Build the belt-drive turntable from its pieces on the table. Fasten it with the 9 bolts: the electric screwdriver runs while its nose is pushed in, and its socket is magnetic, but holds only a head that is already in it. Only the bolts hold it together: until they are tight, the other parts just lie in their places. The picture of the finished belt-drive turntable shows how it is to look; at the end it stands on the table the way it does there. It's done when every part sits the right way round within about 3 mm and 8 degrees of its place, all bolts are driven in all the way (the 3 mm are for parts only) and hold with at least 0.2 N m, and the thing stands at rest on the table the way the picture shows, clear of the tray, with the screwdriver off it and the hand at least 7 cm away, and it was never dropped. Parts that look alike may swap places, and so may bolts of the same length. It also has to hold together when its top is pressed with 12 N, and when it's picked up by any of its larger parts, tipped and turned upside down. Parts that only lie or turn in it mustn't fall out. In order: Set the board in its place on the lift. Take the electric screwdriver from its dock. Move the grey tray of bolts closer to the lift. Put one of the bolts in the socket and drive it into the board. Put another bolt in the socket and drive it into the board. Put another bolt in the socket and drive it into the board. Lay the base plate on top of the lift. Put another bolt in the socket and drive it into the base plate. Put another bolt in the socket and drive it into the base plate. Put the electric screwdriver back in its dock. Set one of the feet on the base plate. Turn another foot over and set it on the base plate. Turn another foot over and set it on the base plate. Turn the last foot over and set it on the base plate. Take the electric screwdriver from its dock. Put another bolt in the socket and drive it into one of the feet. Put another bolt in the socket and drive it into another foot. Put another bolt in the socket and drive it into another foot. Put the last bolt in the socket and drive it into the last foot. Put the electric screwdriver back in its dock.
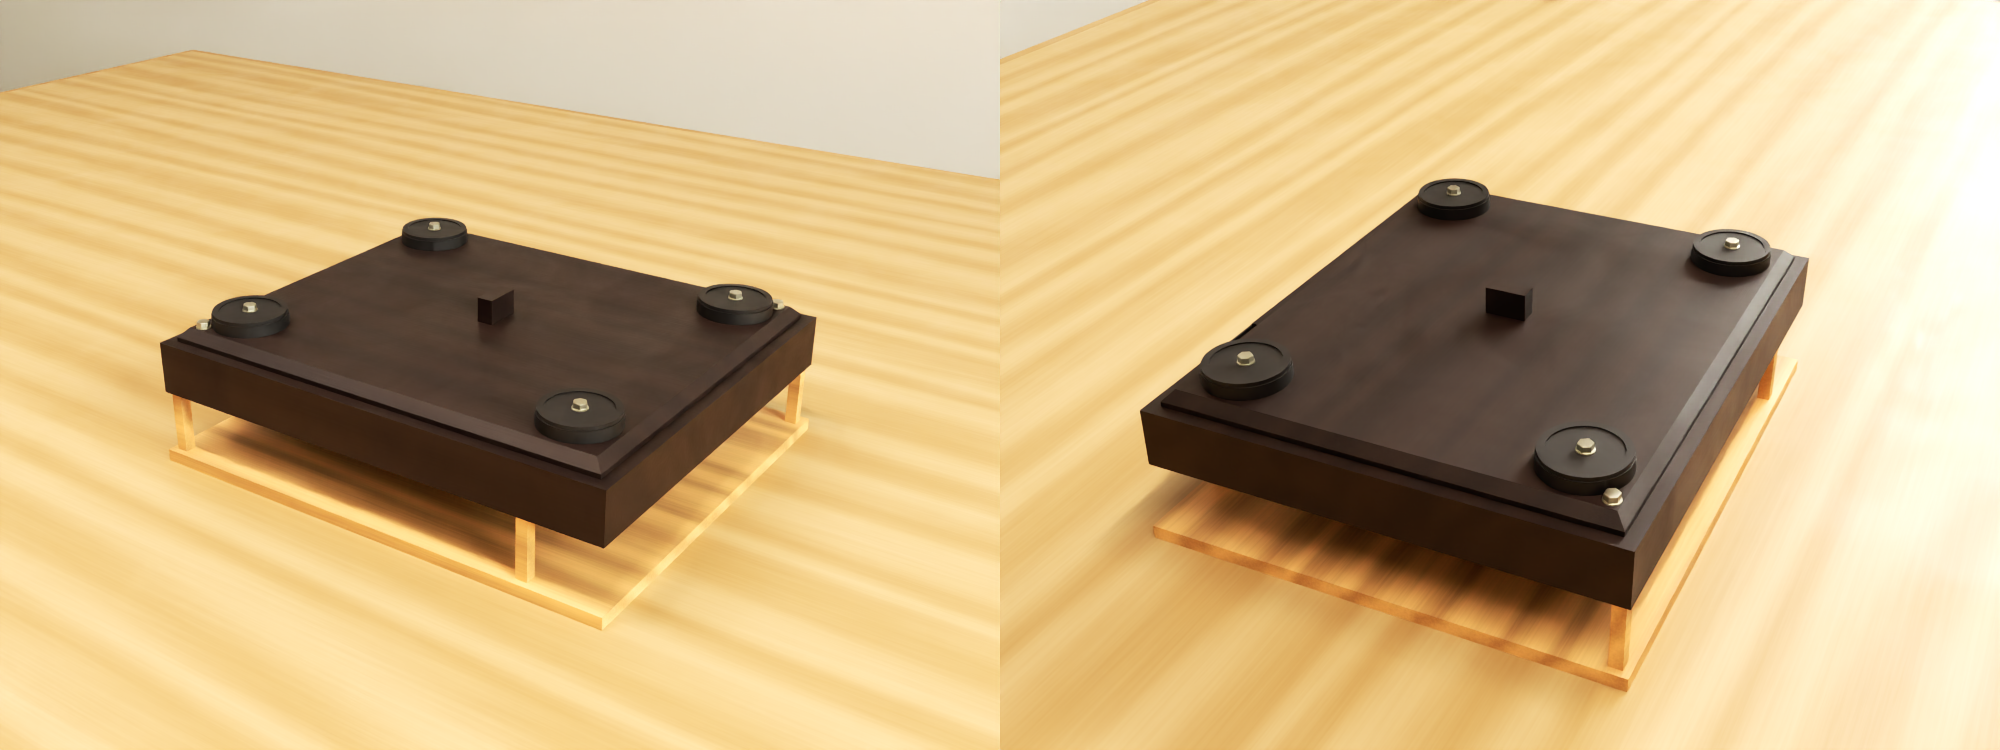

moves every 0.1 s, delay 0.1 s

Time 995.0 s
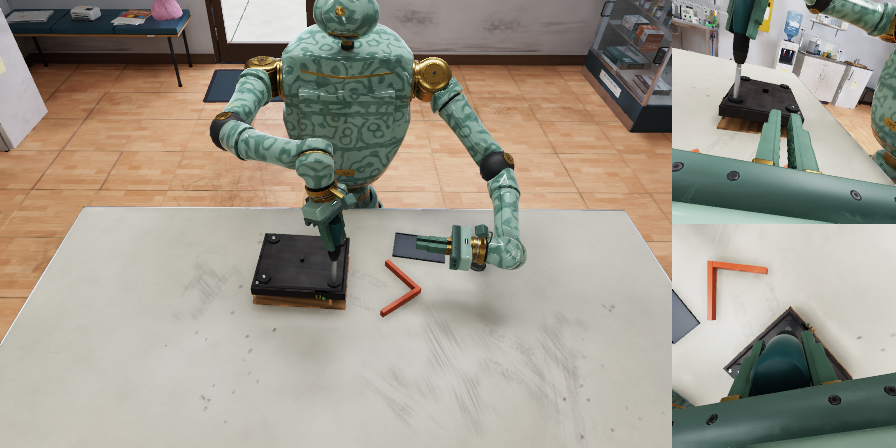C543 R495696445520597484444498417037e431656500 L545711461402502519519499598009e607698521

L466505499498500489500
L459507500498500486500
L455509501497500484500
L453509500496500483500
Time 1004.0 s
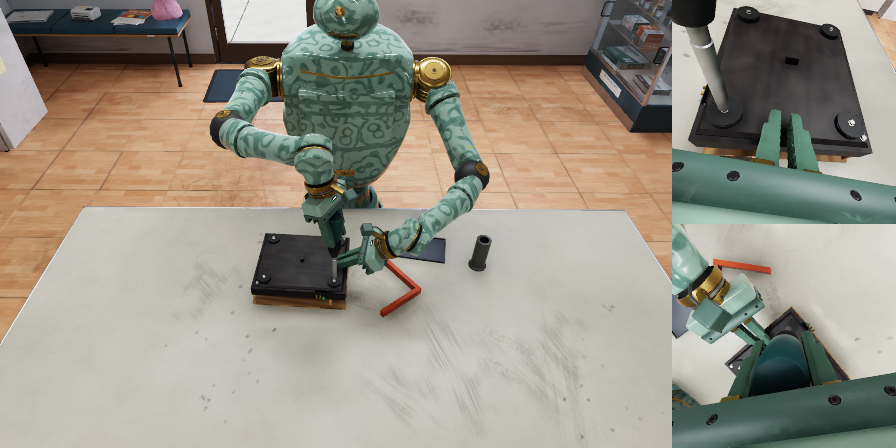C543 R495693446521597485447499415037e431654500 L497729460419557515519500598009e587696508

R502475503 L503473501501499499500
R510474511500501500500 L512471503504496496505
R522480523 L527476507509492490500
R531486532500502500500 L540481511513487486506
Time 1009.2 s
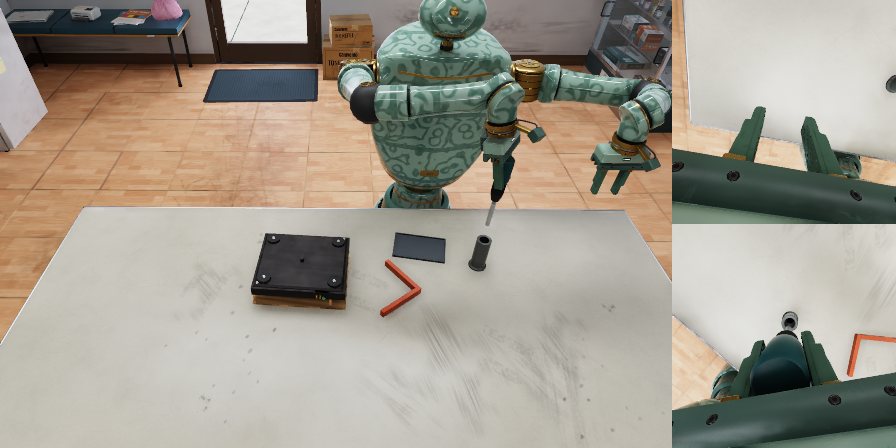C543 R595677476520597484443498418037e515637501 L665691485500600499400500502040e704655542

hold
hold
hold
hold
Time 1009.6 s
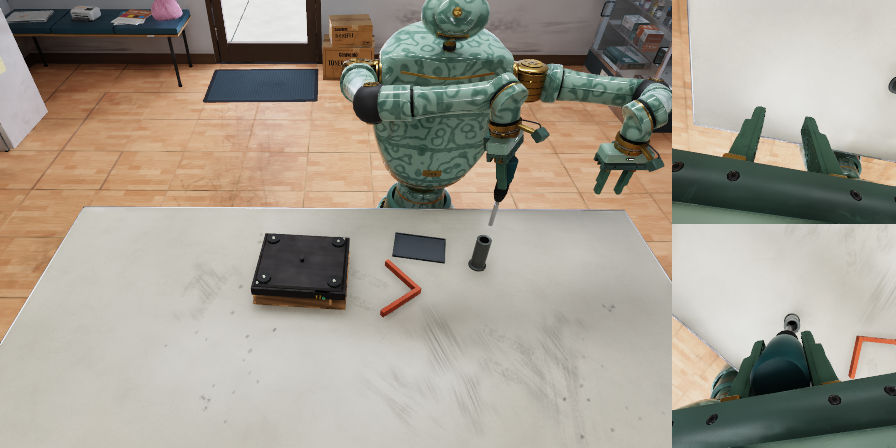C543 R596676476520597484442498418037e516637500 L666690485501600499400501502040e706655542

hold
hold
hold
hold
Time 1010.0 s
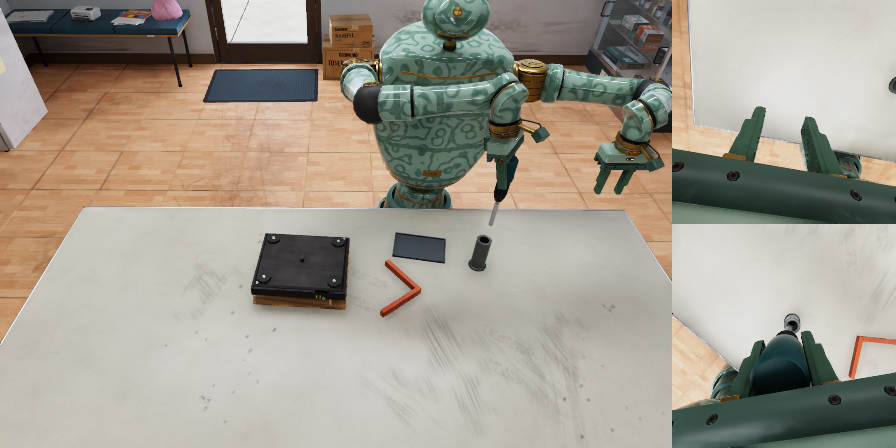C543 R596677476520597484443498418037e516637500 L666690485501600499400501502040e706655542

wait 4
R499500501
R497503500
R495507499
R496510500
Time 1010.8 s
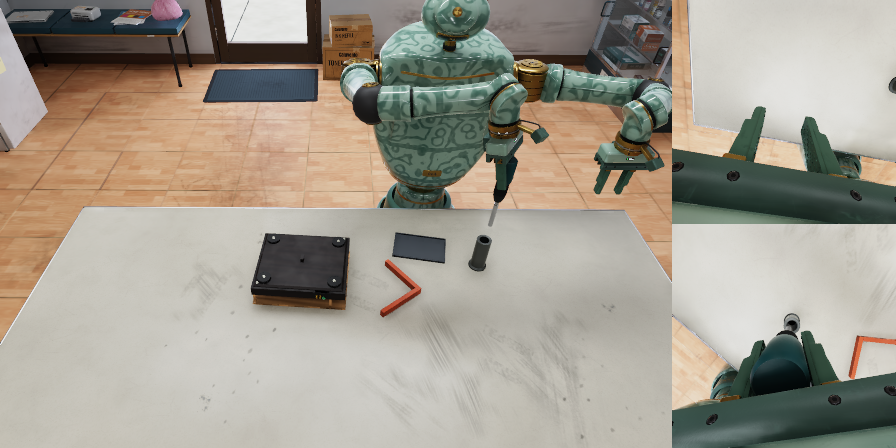C543 R596677476520597484443498418037e516637500 L666690485501600499400501502040e706655542

R498509501
hold
R500500501
hold
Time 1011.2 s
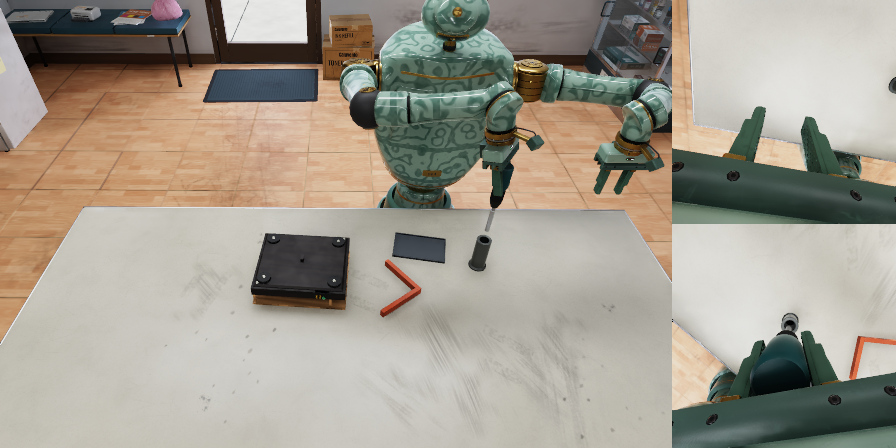C543 R595681476520597484442498418037e514640500 L666690485501600499400501502040e706655542

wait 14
R499502501
R499507500
R499514499
R499521498
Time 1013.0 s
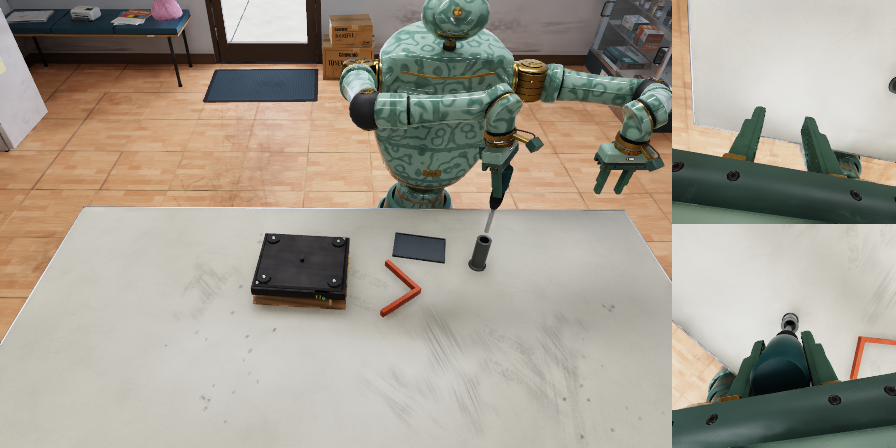C543 R595683476520597484443498418037e514641499 L666690485501600499400501502040e706655542

R499524499
R500525501
R499525502
R499526502
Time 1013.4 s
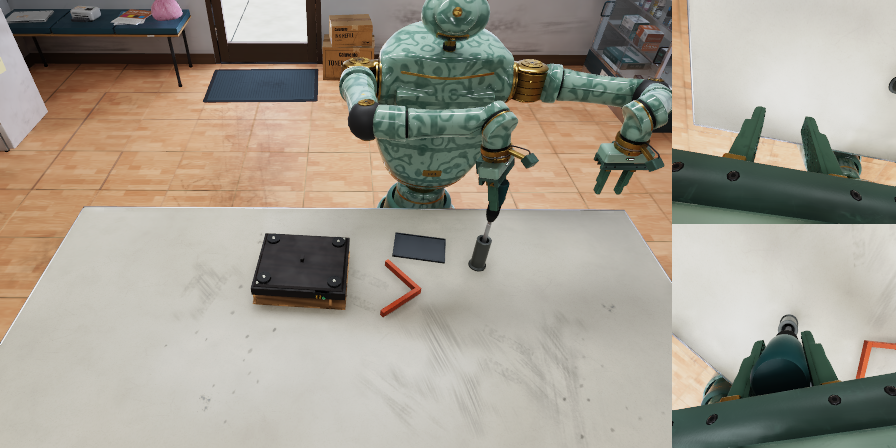C543 R595694475520597484443498418037e513647498 L666690485501600499400501502040e706655542

R498526501
R499526501
R500520501
R501515502
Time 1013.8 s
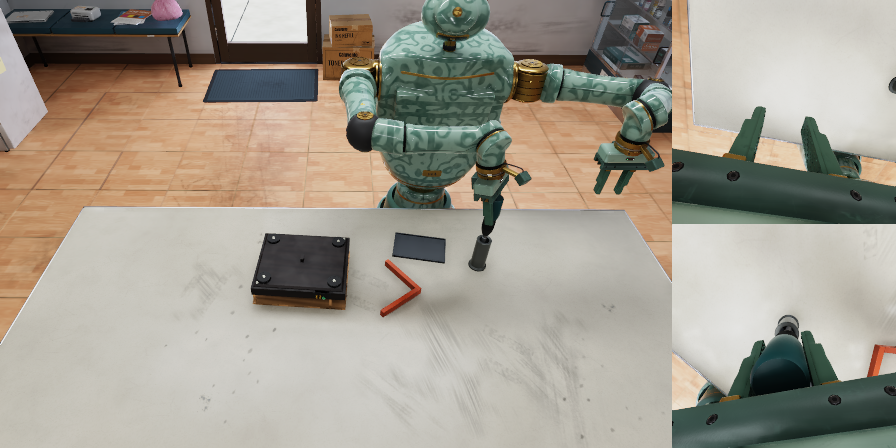C543 R594706475520597484443498418037e513655497 L666690485501600499400501502040e706655542

R500507501
hold
hold
hold
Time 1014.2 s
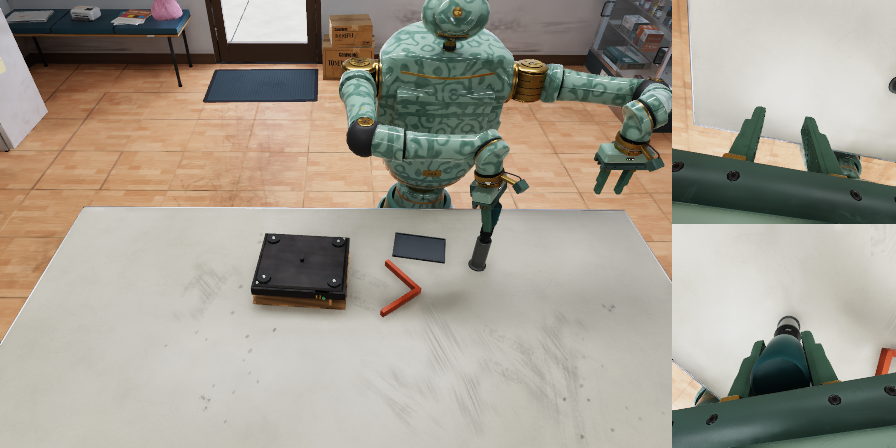C543 R594710475520597484443498418037e513658497 L666690485501600499400501502040e706655542

R500499501
hold
hold
R500499501
R499501500
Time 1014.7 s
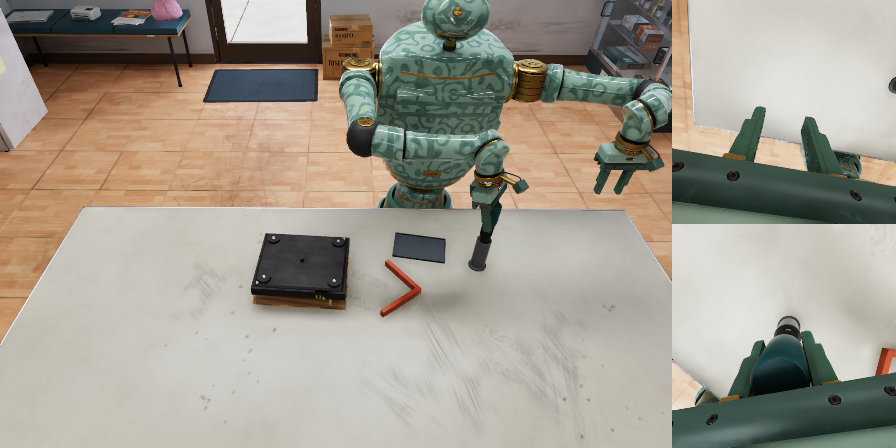C543 R595711475520597484443498418037e513658497 L666690485501600499400501502040e706655542

R499502500
R499503500
R500504500
R500503501
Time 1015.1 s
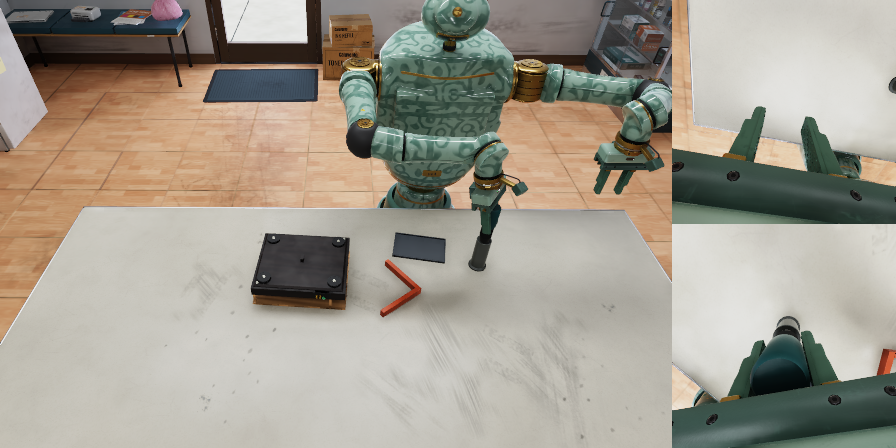C543 R594712475520597484443498418037e513659497 L666690485501600499400501502040e706655542

R500503501
R500499501
hold
hold
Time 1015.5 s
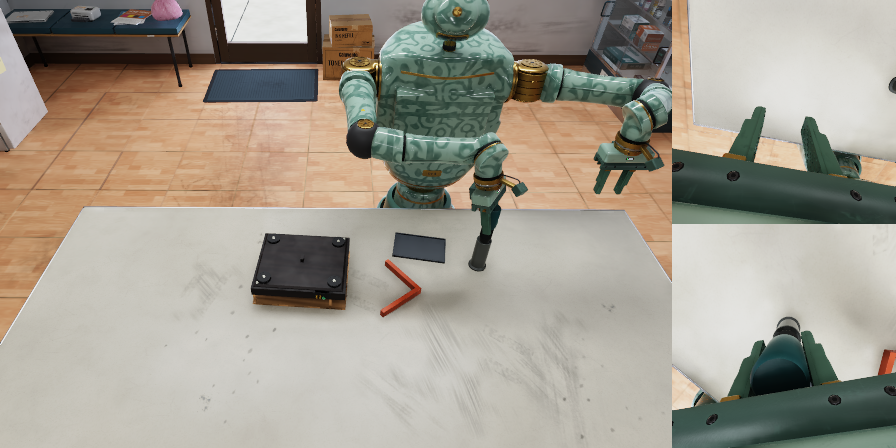C543 R595713475520597484442498418037e513659497 L666690485501600499400501502040e706655542

hold
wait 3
R500499500500500500523
hold
hold
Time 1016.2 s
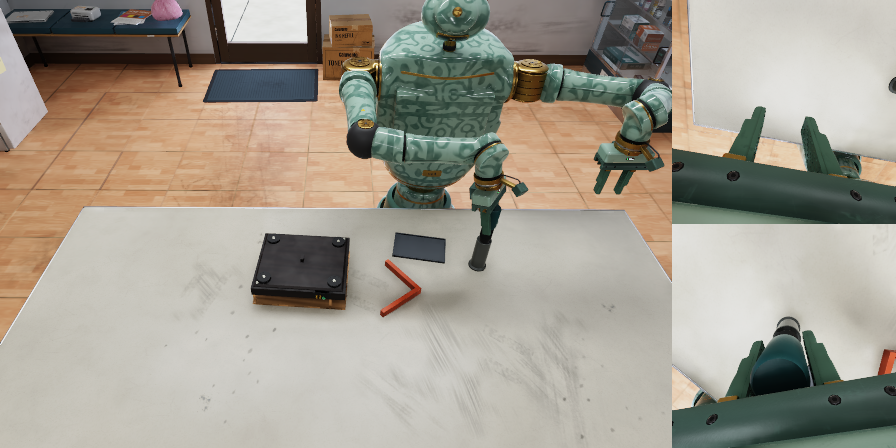C543 R595712475520597484442498418055e513659497 L666690485501600499400501502040e706655542

hold
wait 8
R500497501
R500492501
R500484501
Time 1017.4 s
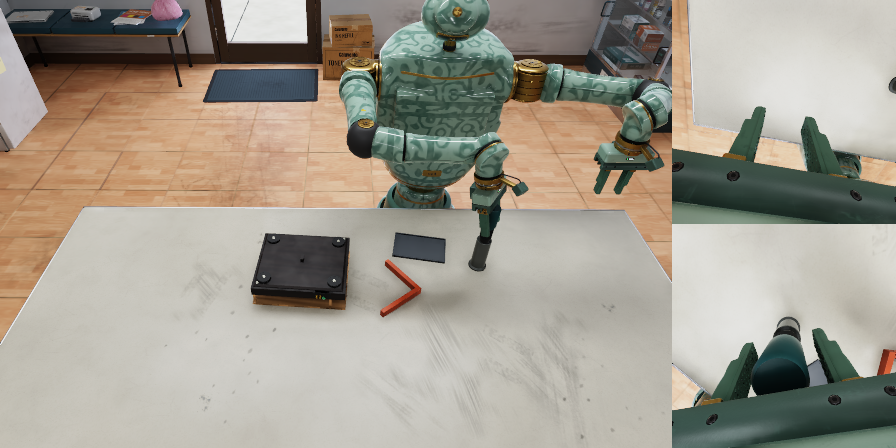C543 R595712475520597484442498418060e513659497 L666690485501600499400501502040e706655542

R501476502
R501470501
R500466500
R499465500
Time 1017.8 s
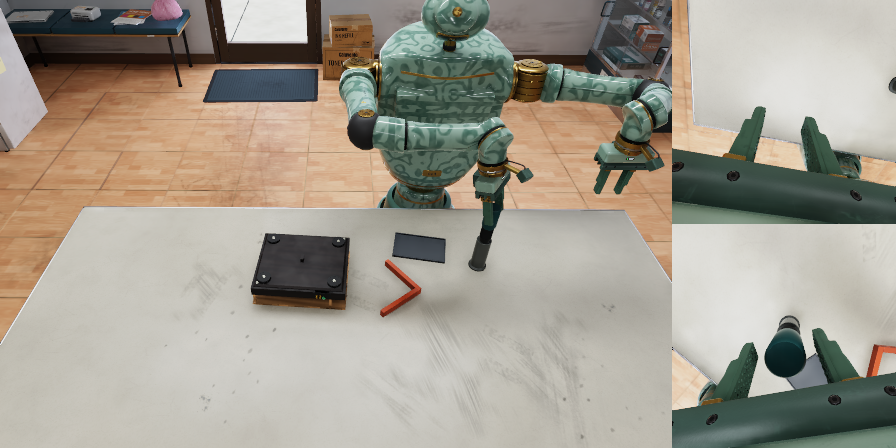C543 R595701475520597483442498418060e513653498 L666690485501600499400501502040e706655542

R499467501
R500472501
R501481501
R500490500
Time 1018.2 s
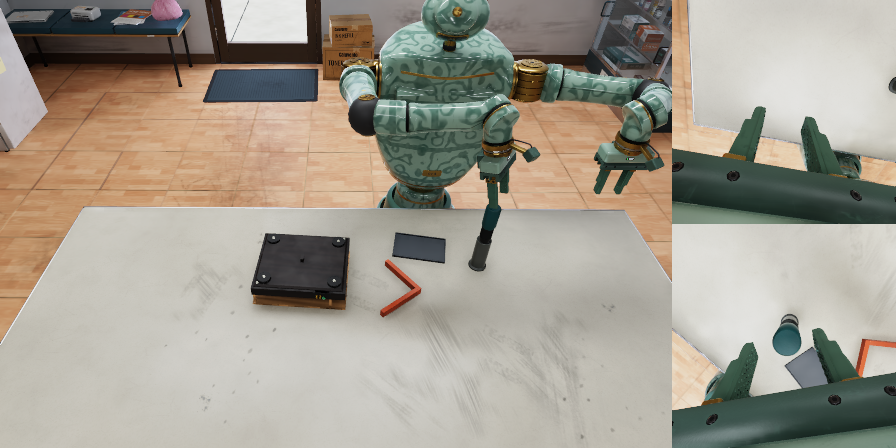C543 R595688475520597484442498418060e514644499 L666690485501600499400501502040e706655542

R500496500
hold
hold
hold
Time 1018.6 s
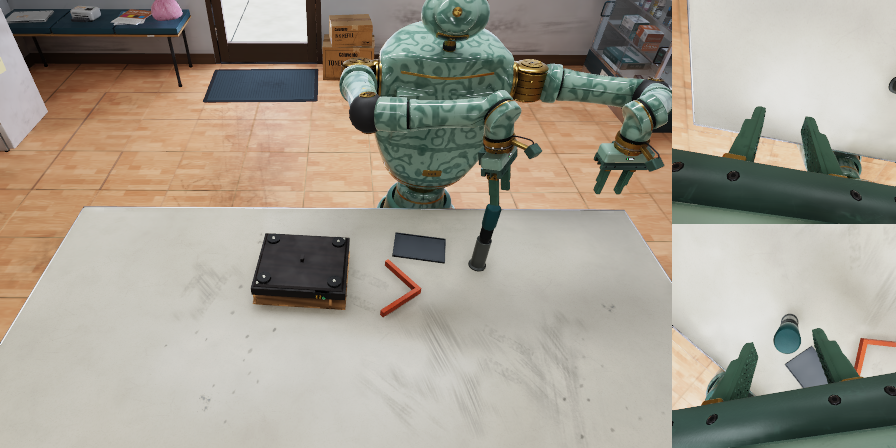C543 R595686475520597484443498418060e514642499 L666690485501600499400501502040e706655542

hold
hold
hold
hold
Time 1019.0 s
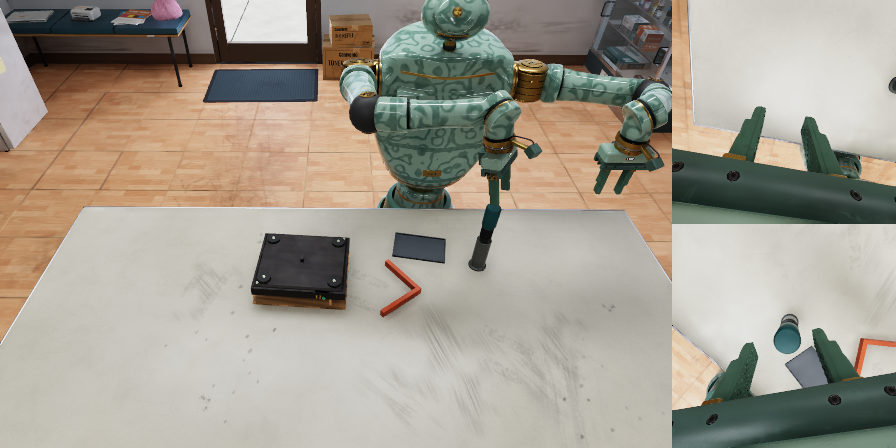C543 R595686475520597484442498418060e514642499 L666690485501600499400501502040e706655542

hold
hold
hold
hold
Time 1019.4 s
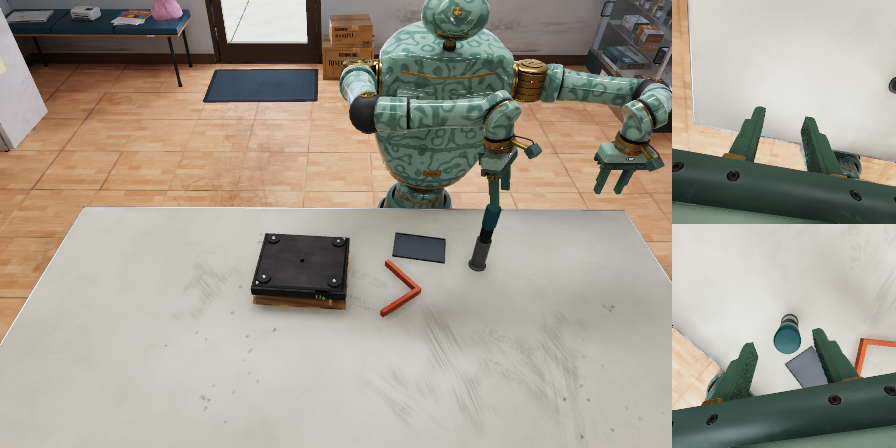C543 R595686475520597484442498418060e514642499 L666690485501600499400501502040e706655542

done
